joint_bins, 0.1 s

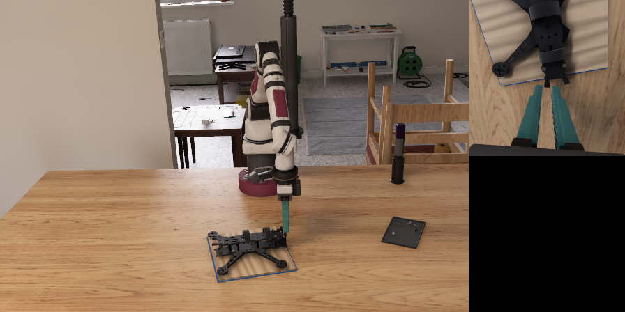R joints -11 38 100 -13 49 -91, 409 81 79, 0 0 -100, -100 2 0, 14. Camera 1703 94 830, -92 -10 -38, -9 99 -6

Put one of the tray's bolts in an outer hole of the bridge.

127 128 128 128 129 128 45
